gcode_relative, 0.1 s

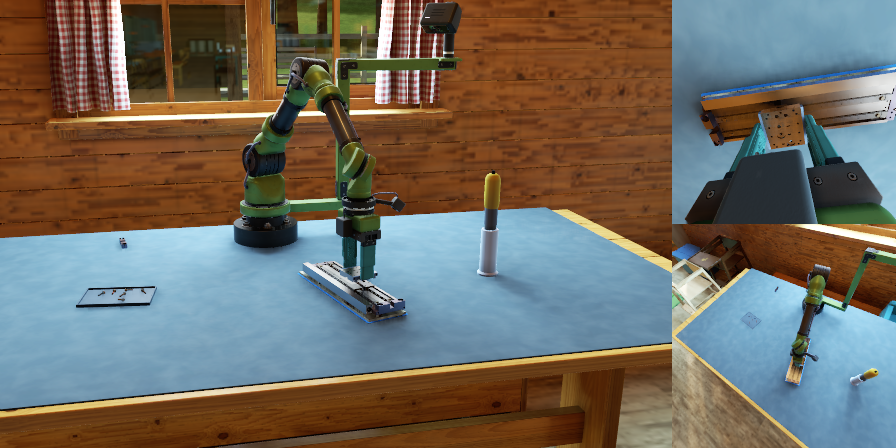R 454 144 63, 0 0 -100, -95 -32 0, 56. Camera 1844 -194 570, -94 20 -28, 20 98 0

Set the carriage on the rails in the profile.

G91 G1 X0.3 Y1.1 Z-1.0 A0.1 B-0.2 C-0.4 S46.2
